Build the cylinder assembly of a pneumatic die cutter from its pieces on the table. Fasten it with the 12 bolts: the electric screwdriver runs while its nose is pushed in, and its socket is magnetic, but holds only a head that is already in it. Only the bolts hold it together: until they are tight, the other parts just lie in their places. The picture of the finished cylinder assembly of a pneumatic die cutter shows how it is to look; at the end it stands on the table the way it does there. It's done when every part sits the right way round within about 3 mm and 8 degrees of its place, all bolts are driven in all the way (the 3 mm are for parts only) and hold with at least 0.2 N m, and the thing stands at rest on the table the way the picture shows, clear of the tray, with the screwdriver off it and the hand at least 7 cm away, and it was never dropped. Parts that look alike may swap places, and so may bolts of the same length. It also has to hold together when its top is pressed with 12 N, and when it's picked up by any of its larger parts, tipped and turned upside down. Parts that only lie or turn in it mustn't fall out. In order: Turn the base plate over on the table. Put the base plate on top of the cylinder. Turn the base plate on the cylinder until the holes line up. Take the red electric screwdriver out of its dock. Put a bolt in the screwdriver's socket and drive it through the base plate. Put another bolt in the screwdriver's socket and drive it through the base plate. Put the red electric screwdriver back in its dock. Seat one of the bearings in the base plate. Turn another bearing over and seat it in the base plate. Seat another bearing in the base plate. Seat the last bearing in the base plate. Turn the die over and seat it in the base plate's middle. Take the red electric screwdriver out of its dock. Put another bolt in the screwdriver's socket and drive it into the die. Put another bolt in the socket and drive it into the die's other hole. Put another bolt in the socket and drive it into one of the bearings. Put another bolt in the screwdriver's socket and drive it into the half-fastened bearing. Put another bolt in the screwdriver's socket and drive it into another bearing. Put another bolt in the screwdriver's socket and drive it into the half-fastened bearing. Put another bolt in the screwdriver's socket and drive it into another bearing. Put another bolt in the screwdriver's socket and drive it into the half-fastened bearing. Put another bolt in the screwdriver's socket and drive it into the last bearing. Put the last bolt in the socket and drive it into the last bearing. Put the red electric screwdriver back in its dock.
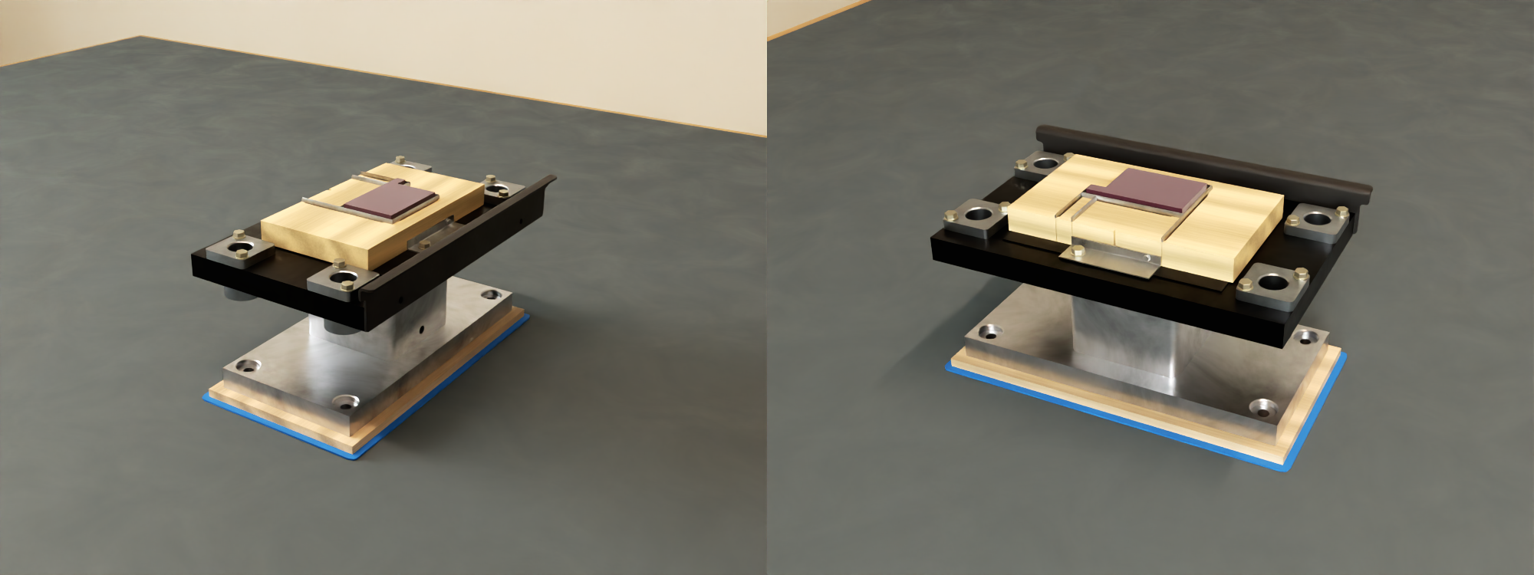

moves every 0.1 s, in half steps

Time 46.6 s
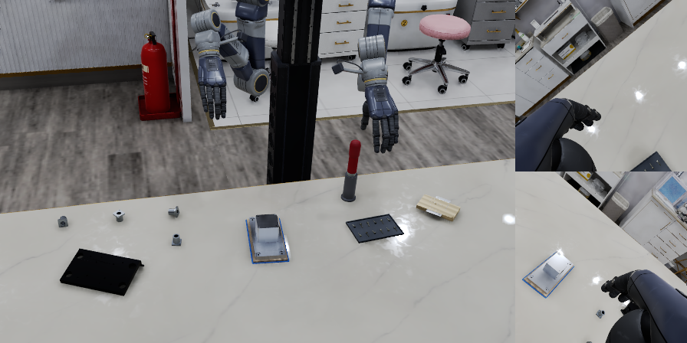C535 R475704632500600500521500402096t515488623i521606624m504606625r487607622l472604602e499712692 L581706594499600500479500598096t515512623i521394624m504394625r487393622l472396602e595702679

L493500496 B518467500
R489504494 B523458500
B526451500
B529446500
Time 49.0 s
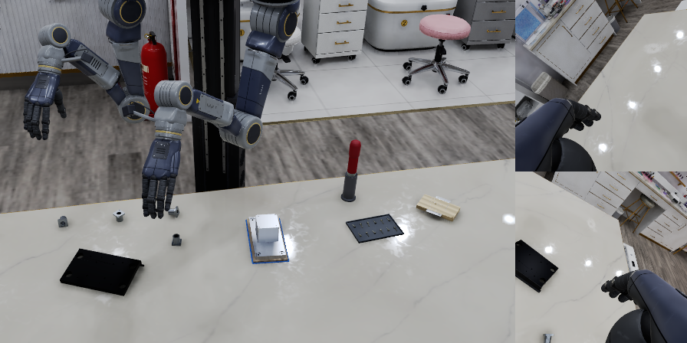C535 R363705602501600500479500402096t515488623i521606624m504606625r487607622l472604602e412712646 L444706524501600500521499598096t515512623i521394624m504394625r487393622l472396602e494702597

B505495489
hold
hold
hold
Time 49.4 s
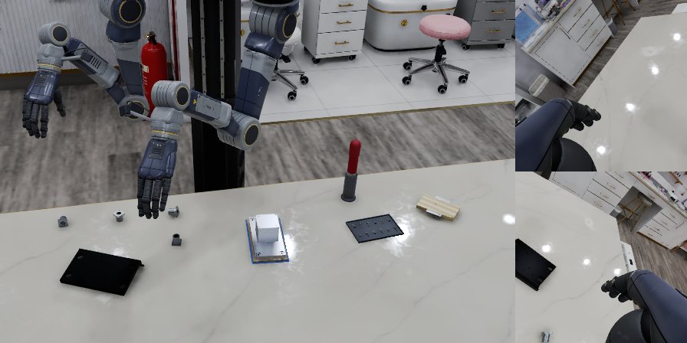C535 R364704603500600500478500402096t515488623i521606624m504606625r487607622l472604602e410712647 L445706524500600500522500598096t515512623i521394624m504394625r487393622l472396602e492702595

hold
hold
hold
hold
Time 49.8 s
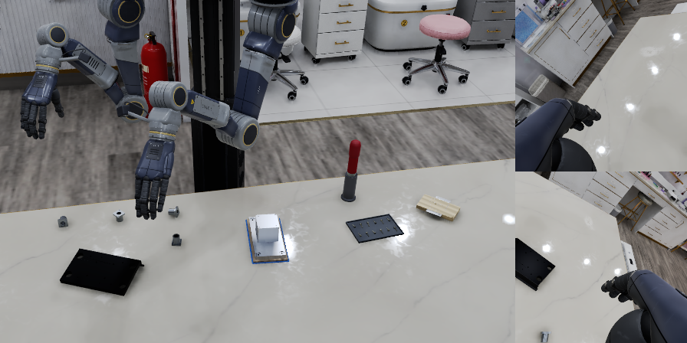C535 R363704602501600500478500402096t515488623i521606624m504606625r487607622l472604602e410712646 L443706524500600501522499598096t515512623i521394624m504394625r487393622l472396602e492702595

hold
hold
hold
hold
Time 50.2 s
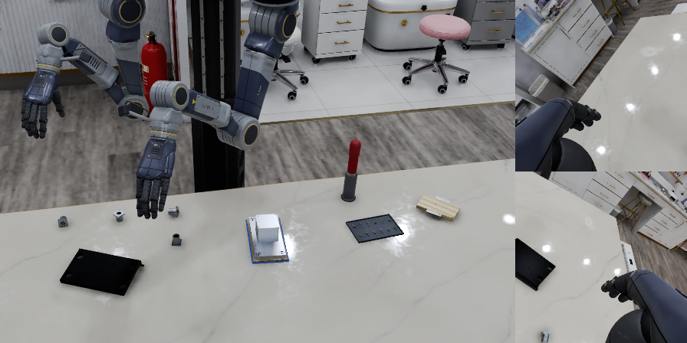C535 R363704603500600500478500402096t515488623i521606624m504606625r487607622l472604602e410712646 L444706524500600500522500598096t515512623i521394624m504394625r487393622l472396602e492702595

hold
hold
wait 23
Li499500500m500510500r500504501
Li497500500m500534493r500524499l501512505
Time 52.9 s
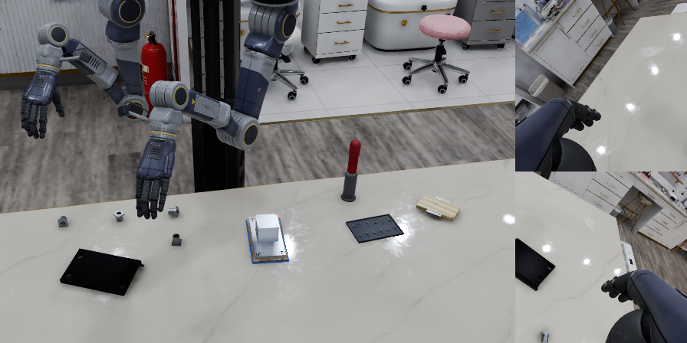C535 R363704602500600500478500402096t515488623i521606624m504606625r487607622l472604602e410712646 L443706524500600500522500598096t515512623i521394624m504396625r487394622l472396602e492702595

Li495500500m501555471r501558481l504543504
Li495500500m502548457r502559455l507562480
Lm502526462r503537450l506549456
Lr502511468l503521457
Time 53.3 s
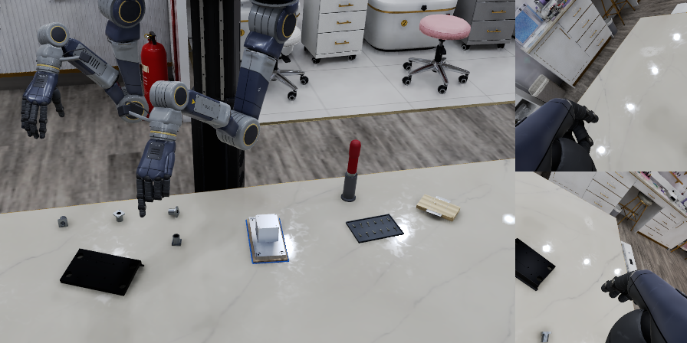C535 R363704602500600500478500402096t515488623i521606624m504606625r487607622l472604602e410712646 L443706524500600500522500598072t515512623i515395624m506455585r489459581l478459585e492702595

Lm500502493l500502479
Lm500500495l501500495
Lm500500496r500499496l500499496
hold
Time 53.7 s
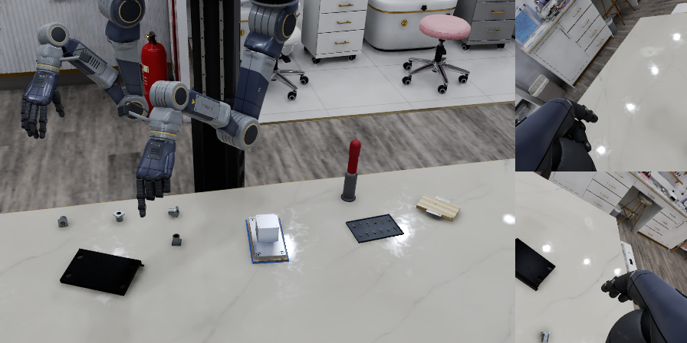C535 R363704602500600500478500402096t515488623i521606624m504606625r487607622l472604602e410712646 L443706524500600500522500598072t515512623i515395624m506456575r490461569l479462562e492702595

Ri498500500m500487500r500495501 Lr500500498l500500498
Ri496500500m500461491r500472499l501485506 Lr500500499
Ri495500500m501444468r501440477l505454502
Rm502454454r502442452l507437477
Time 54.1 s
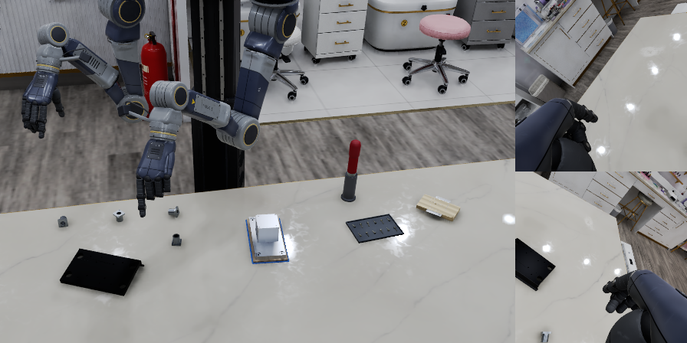C535 R363704602500600500478500402083t515488623i517606624m504566614r485573619l473584609e410712646 L443706524500600500522500598072t515512623i515395624m506456575r490460567l479461560e492702595

Ri498500500m502478460r505467448l506454454 Ll500500499
Rr502492472l504483460
Rl501500478
Rr500500498
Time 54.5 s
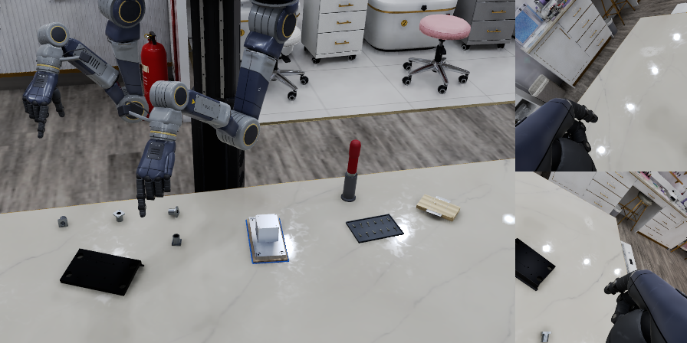C535 R363704602500600500478500402072t515488623i515605624m506544575r490539570l478539563e410712646 L443706524500600500522500598072t515512623i515395624m506456575r490460566l479461559e492702595

Rr500501496
Rl500500499
Rr500500498
Rr500500499
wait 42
Rt500501500i500499500 Lt500499500i500502501
